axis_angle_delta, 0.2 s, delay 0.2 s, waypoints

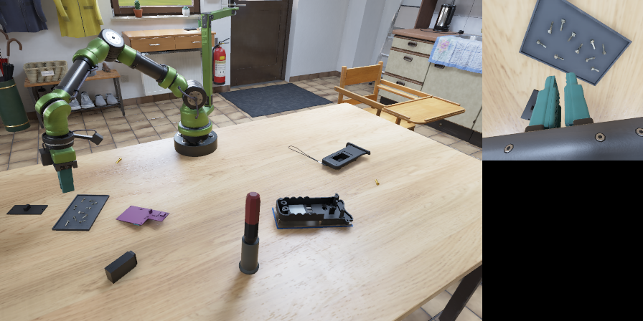R -173 -466 86, -6 -9 -99, 82 -58 0, 12. Camera 453 -982 584, -22 83 -52, 96 28 3

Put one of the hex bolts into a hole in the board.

position: -0.5 0.4 -0.6; rotation: -0.61 0.26 0.75 29.3
